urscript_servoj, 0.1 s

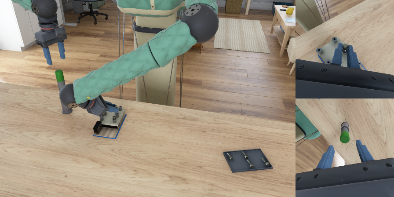R joints 84 63 -105 131 -106 77 0, 557 -268 265, 0 0 -100, 94 -34 0, 56. L joints 72 9 -114 80 106 -103 23, 588 -19 82, -62 49 -61, 71 68 -16, 13. Torso joints 854. Base. Camera 1413 334 721, -81 -21 -55, -24 97 0
servoj([1.4612, 1.0957, -1.8257, 2.2785, -1.8508, 1.3378, 0.0015]) # right
rq_move(126) # right
servoj([1.2633, 0.1631, -1.9946, 1.3886, 1.8521, -1.8060, 0.3941]) # left
rq_move(224) # left
set_torso([0.854])
set_base([0.000, 0.000, 0.0000])

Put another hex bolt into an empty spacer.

servoj([1.2624, 0.1660, -1.9949, 1.3947, 1.8512, -1.8043, 0.3975]) # left
rq_move(235) # left
set_base([0.000, 0.000, -0.0002])
